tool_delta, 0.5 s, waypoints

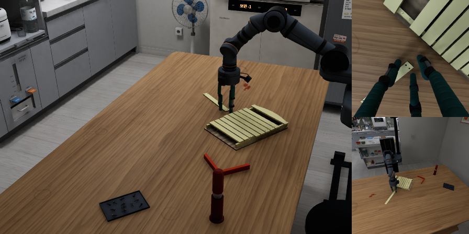R 226 924 1723, 0 100 0, 45 0 -90, 46. Base. Camera 945, -1 49 87, 100 2 0

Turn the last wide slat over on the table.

R500500508500500500481
